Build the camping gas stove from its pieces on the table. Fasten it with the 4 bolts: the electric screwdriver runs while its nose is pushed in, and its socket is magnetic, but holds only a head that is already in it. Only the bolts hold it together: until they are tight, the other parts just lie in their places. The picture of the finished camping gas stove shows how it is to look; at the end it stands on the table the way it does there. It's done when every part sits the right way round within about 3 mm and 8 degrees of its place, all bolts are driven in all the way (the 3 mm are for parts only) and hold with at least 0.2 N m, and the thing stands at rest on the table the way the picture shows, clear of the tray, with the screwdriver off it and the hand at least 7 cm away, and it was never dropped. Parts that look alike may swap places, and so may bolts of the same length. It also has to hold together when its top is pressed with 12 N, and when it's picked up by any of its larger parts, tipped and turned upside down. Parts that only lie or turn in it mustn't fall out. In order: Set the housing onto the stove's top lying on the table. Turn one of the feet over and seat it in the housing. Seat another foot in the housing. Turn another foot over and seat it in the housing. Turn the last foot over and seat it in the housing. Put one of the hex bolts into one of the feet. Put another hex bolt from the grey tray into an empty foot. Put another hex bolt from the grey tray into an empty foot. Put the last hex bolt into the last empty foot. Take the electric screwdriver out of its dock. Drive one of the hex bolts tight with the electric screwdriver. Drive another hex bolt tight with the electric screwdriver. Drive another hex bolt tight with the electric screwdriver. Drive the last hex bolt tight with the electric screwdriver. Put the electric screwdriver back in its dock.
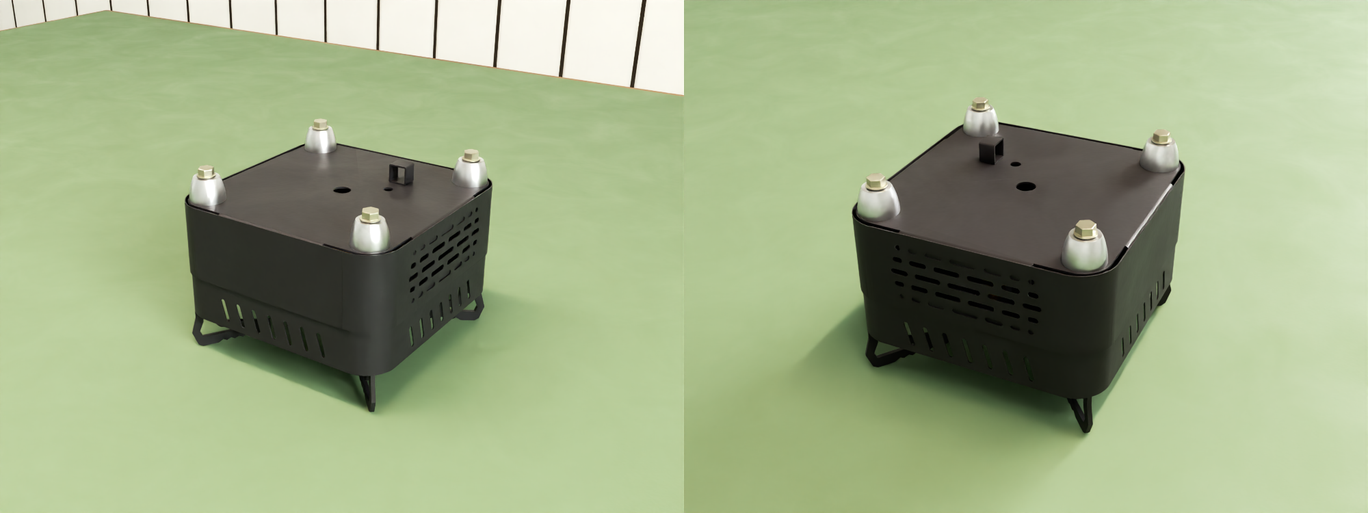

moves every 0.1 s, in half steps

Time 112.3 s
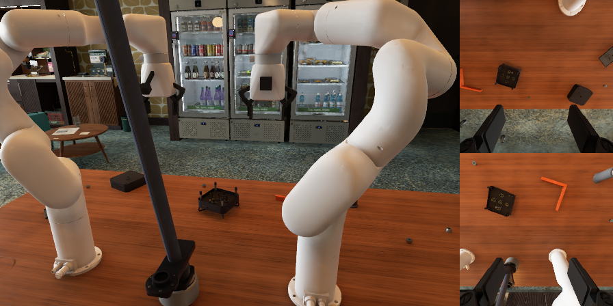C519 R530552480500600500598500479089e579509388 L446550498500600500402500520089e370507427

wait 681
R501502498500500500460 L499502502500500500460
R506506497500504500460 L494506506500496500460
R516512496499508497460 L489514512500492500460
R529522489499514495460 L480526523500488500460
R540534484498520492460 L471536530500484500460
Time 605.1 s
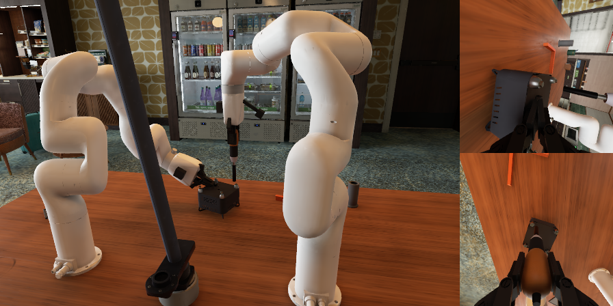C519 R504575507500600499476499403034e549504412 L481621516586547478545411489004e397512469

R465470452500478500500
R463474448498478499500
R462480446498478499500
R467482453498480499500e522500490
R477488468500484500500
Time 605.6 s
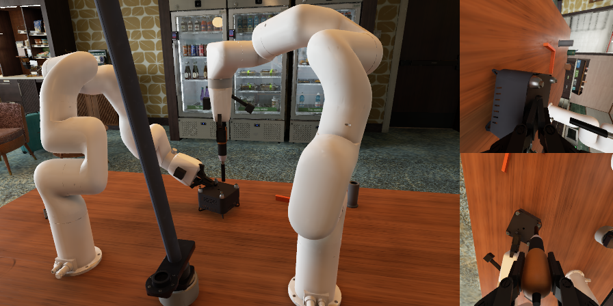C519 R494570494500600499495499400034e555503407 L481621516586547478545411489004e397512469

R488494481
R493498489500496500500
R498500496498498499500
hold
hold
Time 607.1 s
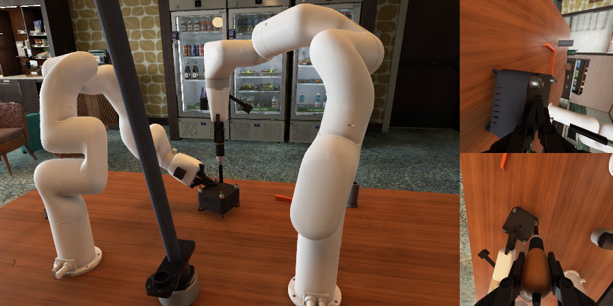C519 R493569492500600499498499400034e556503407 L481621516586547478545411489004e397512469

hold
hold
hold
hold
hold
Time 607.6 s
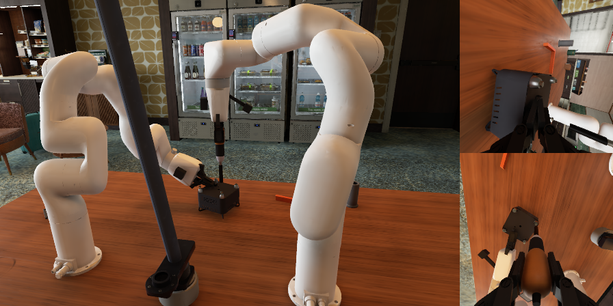C519 R493569492500600499498499400034e556503407 L481621516586547478545411489004e397512469

hold
hold
hold
hold
hold
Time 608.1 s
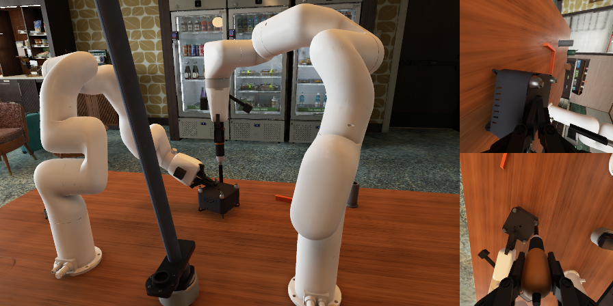C519 R493569492500600499498499400034e556503407 L481621516586547478545411489004e397512469

hold
hold
hold
hold
hold
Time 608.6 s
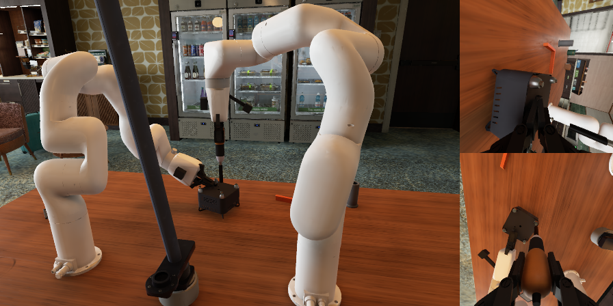C519 R493569492500600499498499400034e556503407 L481621516586547478545411489004e397512469

hold
hold
hold
hold
hold
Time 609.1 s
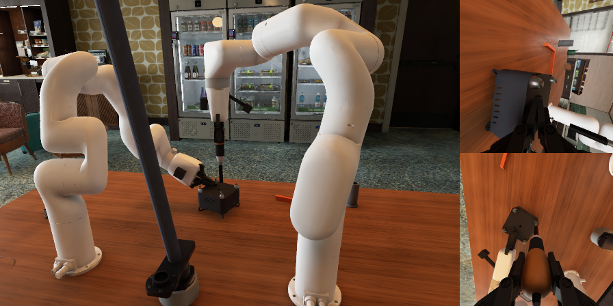C519 R493569492500600499498499400034e556503407 L481621516586547478545411489004e397512469

hold
hold
hold
hold
hold
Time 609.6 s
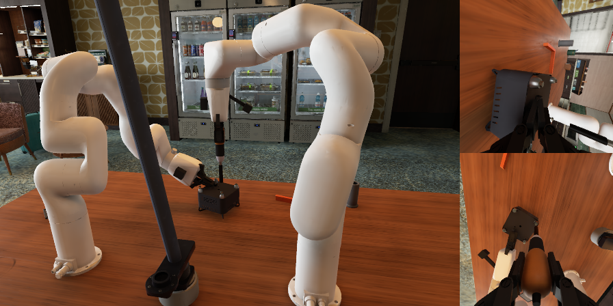C519 R493569492500600499498499400034e556503407 L481621516586547478545411489004e397512469

hold
hold
hold
hold
hold
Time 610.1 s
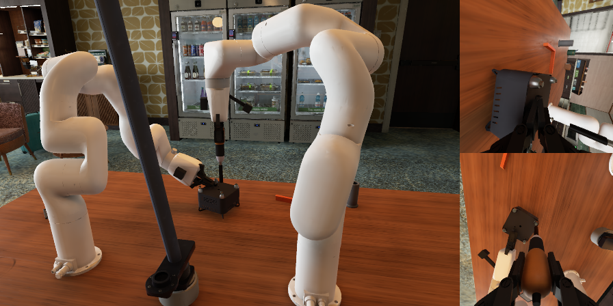C519 R493569492500600499498499400034e556503407 L481621516586547478545411489004e397512469

hold
hold
hold
hold
hold
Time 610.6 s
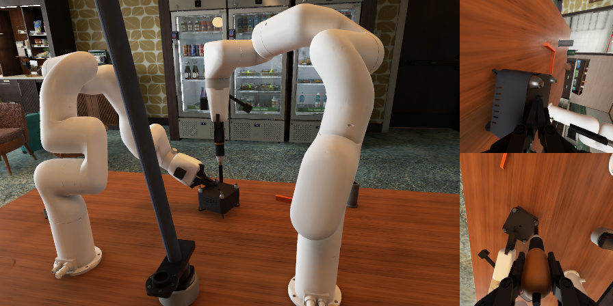C519 R493569492500600499498499400034e556503407 L481621516586547478545411489004e397512469

hold
hold
hold
hold
hold
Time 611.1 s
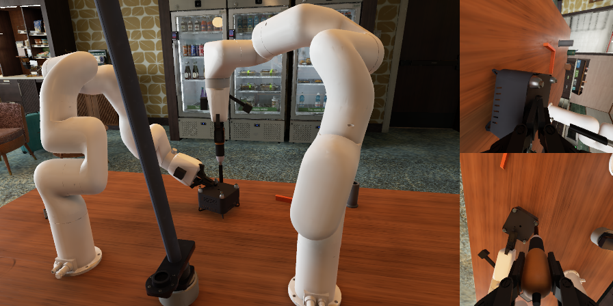C519 R493569492500600499498499400034e556503407 L481621516586547478545411489004e397512469

hold
hold
hold
hold
hold
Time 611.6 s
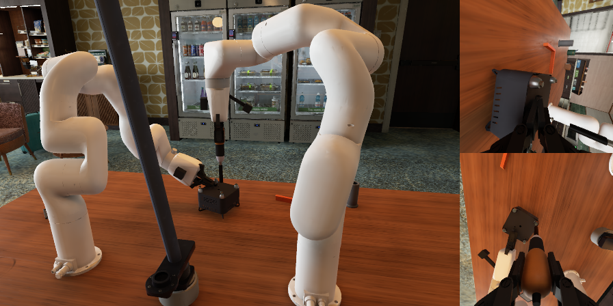C519 R493569492500600499498499400034e556503407 L481621516586547478545411489004e397512469

hold
hold
hold
hold
hold
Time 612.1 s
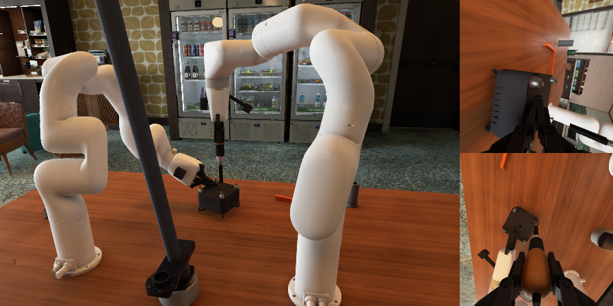C519 R493569492500600499498499400034e556503407 L481621516586547478545411489004e397512469

hold
hold
hold
hold
hold
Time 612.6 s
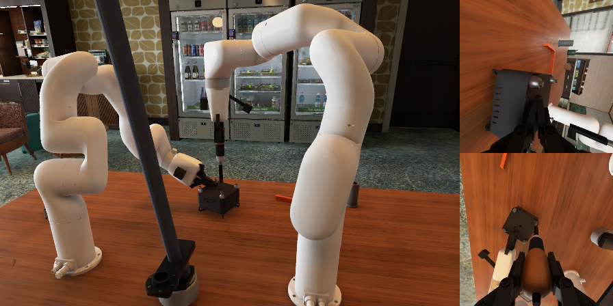C519 R493569492500600499498499400034e556503407 L481621516586547478545411489004e397512469

hold
hold
hold
hold
R500502500
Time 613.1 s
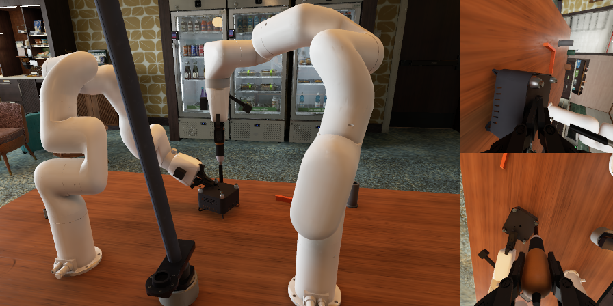C519 R493569492500600499498499400034e556503407 L481621516586547478545411489004e397512469

R501508503500502500500
R501516503
R502522501500502500500
R499522502500504500500
R499522502
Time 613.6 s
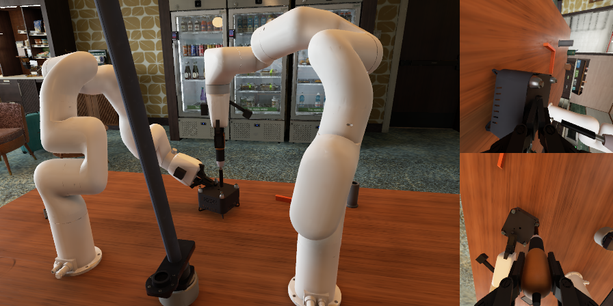C519 R493575492501600498496498400034e555503407 L481621516586547478545411489004e397512469

R500518500497502501500
R502512501
hold
hold
hold
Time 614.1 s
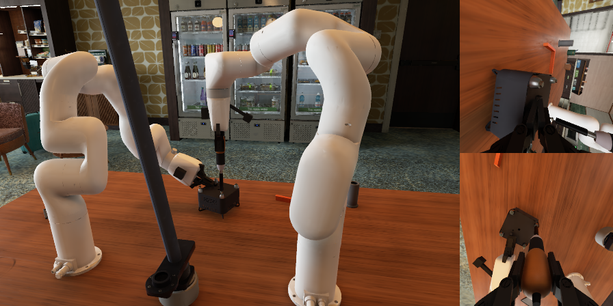C519 R493577492500600497495497400034e554503408 L481621516586547478545411489004e397512469

hold
hold
hold
hold
hold
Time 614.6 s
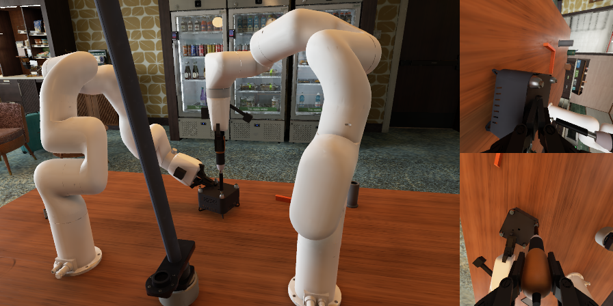C519 R493577492500600497495497400034e554503408 L481621516586547478545411489004e397512469

hold
hold
hold
hold
hold
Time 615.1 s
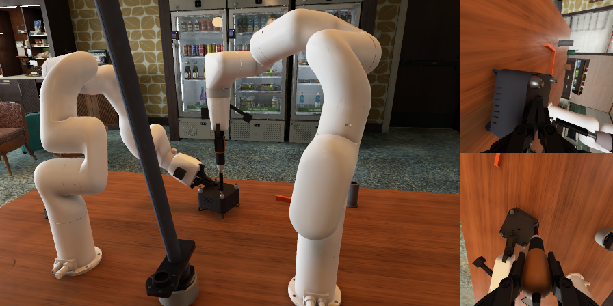C519 R493577492500600497495497400034e554503408 L481621516586547478545411489004e397512469

hold
hold
hold
hold
hold
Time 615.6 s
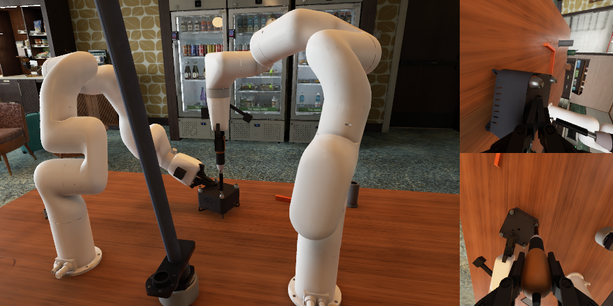C519 R493577492500600497495497400034e554503408 L481621516586547478545411489004e397512469

hold
hold
hold
hold
hold
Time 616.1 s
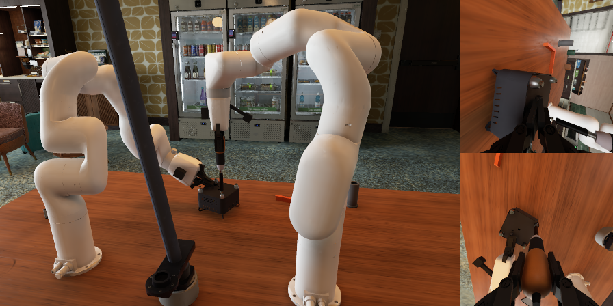C519 R493577492500600497495497400034e554503408 L481621516586547478545411489004e397512469

hold
hold
hold
hold
hold
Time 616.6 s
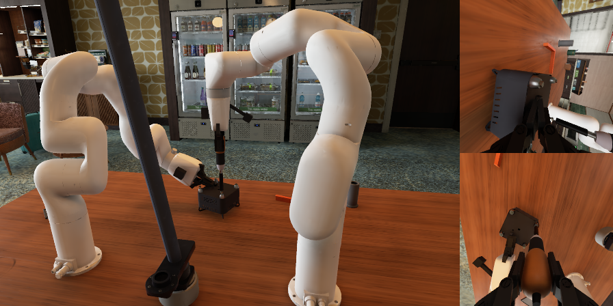C519 R493577492500600497495497400034e554503408 L481621516586547478545411489004e397512469

hold
hold
hold
hold
hold
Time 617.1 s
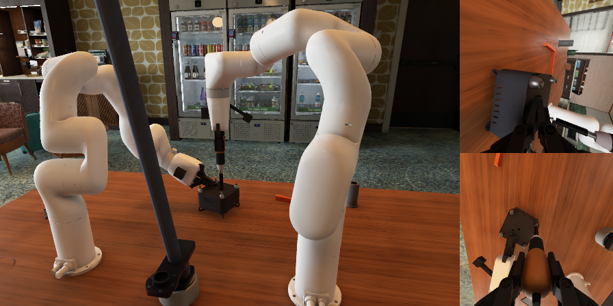C519 R493577492500600497495497400034e554503408 L481621516586547478545411489004e397512469

hold
hold
hold
hold
hold
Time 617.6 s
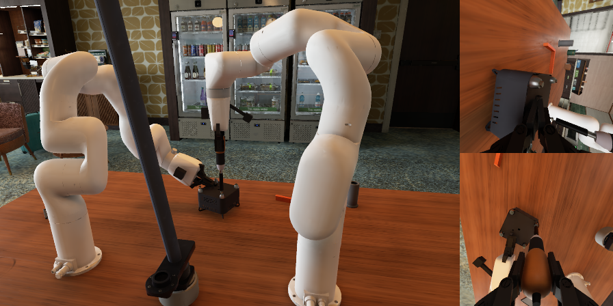C519 R493577492500600497495497400034e554503408 L481621516586547478545411489004e397512469

hold
hold
R500500500
R500504500
R500506500
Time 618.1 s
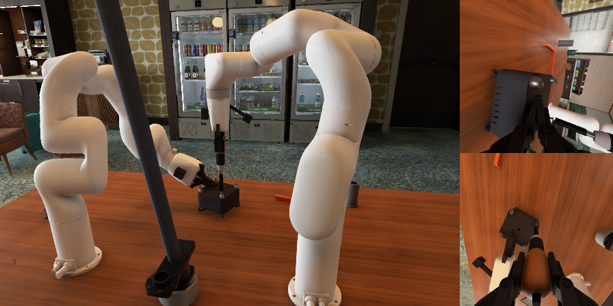C519 R493578492500600497495497400034e554503408 L481621516586547478545411489004e397512469

R500506500
R500504500
R500506500
R500504500
hold
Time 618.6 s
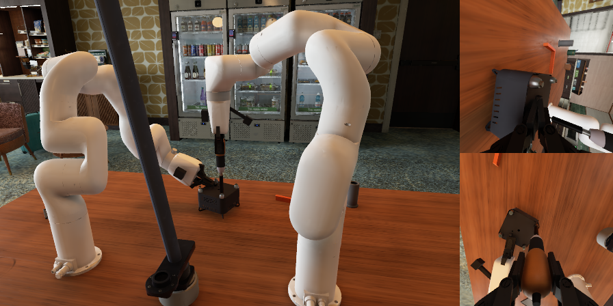C519 R493579492500600497495497400034e554503408 L481621516586547478545411489004e397512469

hold
hold
hold
hold
hold
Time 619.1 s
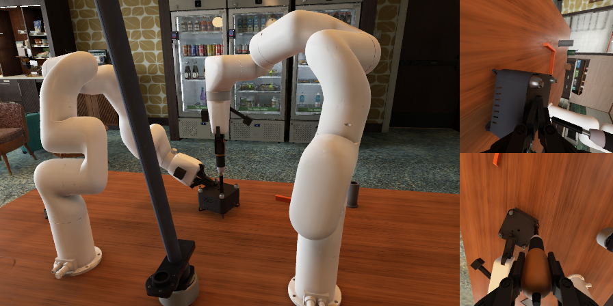C519 R493579492500600497495497400034e554503408 L481621516586547478545411489004e397512469

hold
hold
hold
hold
hold
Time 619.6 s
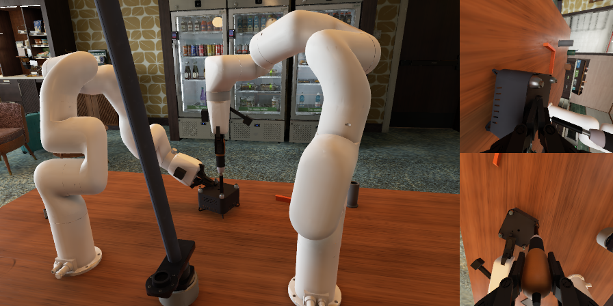C519 R493579492500600497495497400034e554503408 L481621516586547478545411489004e397512469

hold
hold
hold
R501502498
R502506497502500501500
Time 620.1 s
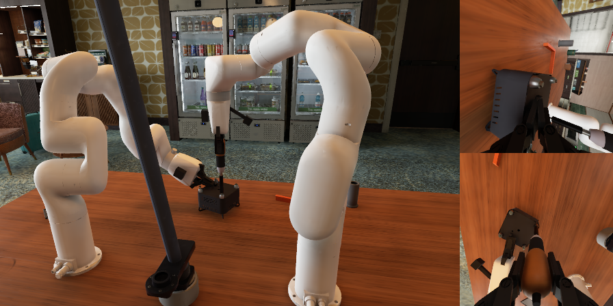C519 R493579492500600498495498400034e554503408 L481621516586547478545411489004e397512469

R503510495
R501514494
R502516492502500501500
R502518492
R503516495500500500500
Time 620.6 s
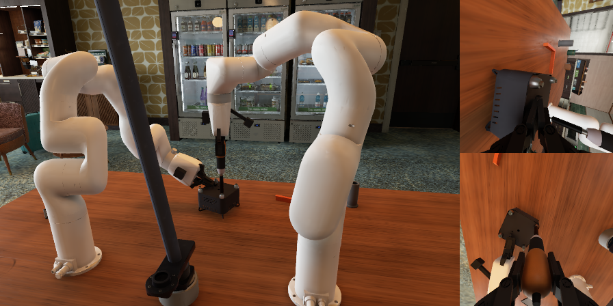C519 R494580491499600500495500400034e557503406 L481621516586547478545411489004e397512469

L499510497
hold
R502516497 L499508497
hold
hold
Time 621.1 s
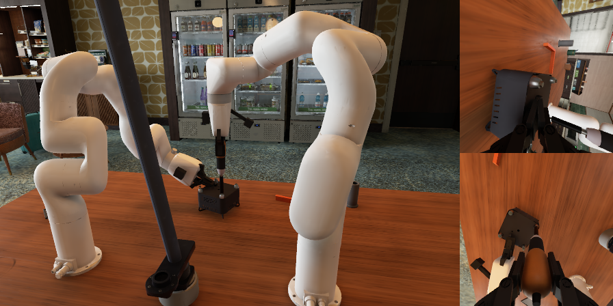C519 R494581491499600500495500400034e557503406 L481621516586547478545411489004e397512469

hold
hold
hold
R500516496
hold
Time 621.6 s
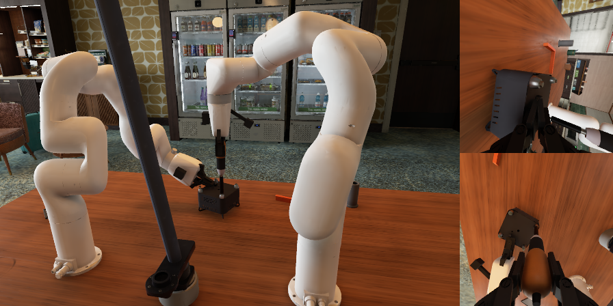C519 R494581491499600500495500400034e557503406 L481621516586547478545412489004e397512469

hold
R502516497
hold
hold
hold
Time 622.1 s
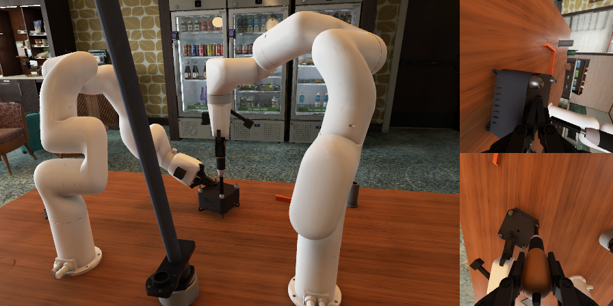C519 R494581491499600500495500400034e557503406 L481621516586547478545412489004e397512469

hold
hold
hold
R502516497
hold
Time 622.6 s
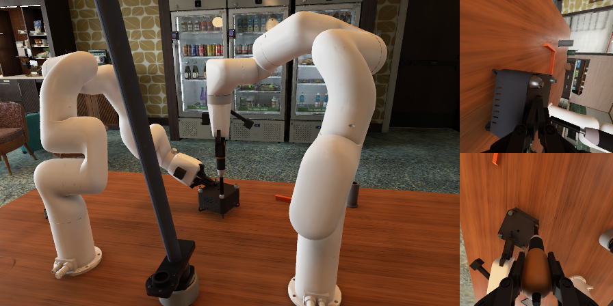C519 R494581491499600500495500400034e557503406 L481621516586547478545412489004e397512469

hold
hold
R502516497
hold
hold
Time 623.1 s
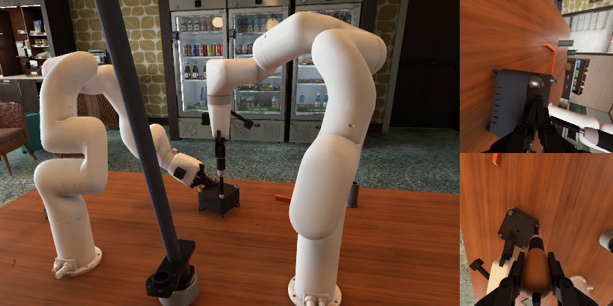C519 R494582491499600500495500400034e557503406 L481621516586547478545412489004e397512469

R502516497
hold
R502516497
hold
R502516497
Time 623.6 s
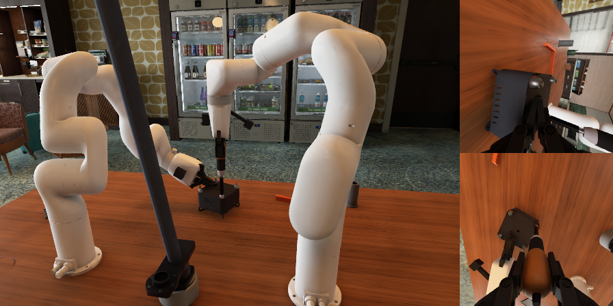C519 R494582491499600500495500400034e556503406 L481621516586547478545412489004e397512469

hold
hold
R502516497
hold
hold
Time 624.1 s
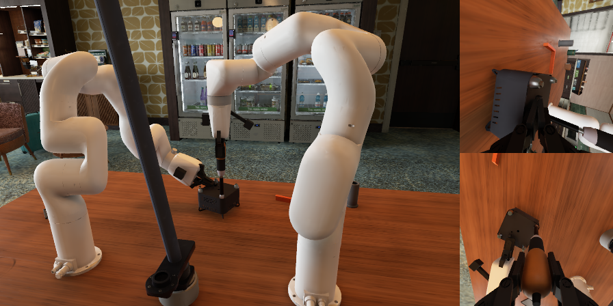C519 R494582491499600500496500400034e556503406 L481621516586547478545412489004e397512469

R502516497
hold
hold
hold
hold
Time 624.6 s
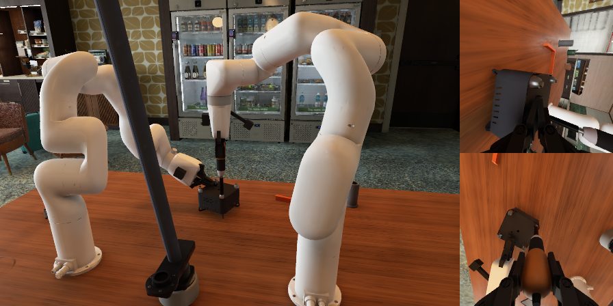C519 R494582491499600500495500400034e556503406 L481621516586547478545412489004e397512469

hold
hold
hold
hold
hold
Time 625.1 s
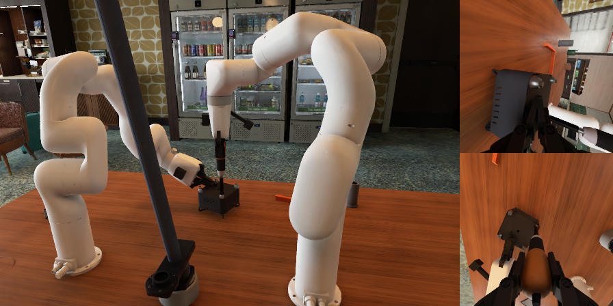C519 R494582491499600500495500400034e556503406 L481621516586547478545412489004e397512469

hold
hold
hold
hold
hold
